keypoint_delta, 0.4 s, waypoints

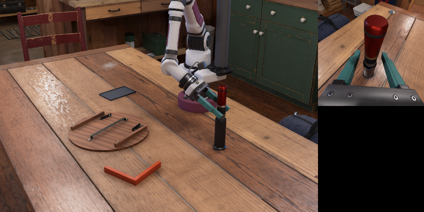R 206 606 1279, 73 55 -41, -50 0 -87, 54. Camera 1509, -1 41 91, 100 2 0

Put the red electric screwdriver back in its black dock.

R492500504503500503498500496
